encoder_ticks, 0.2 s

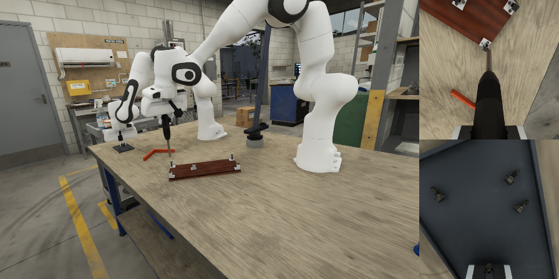R joints -21 35 -10 121 14 24 69, 538 -662 782, 0 0 -100, 93 -36 0, 6. L joints 25 17 19 114 9 40 -53, 512 -93 1003, 0 -27 -96, 100 1 0, 28. Camera 923 667 1168, -62 -72 -30, -74 67 -7
1809,2450,1934,3428,2204,2327,2834,6,2331,2245,2269,3341,2146,2500,1447,28

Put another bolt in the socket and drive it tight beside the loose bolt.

1808,2452,1936,3430,2205,2323,2832,6,2330,2244,2269,3341,2147,2501,1446,0
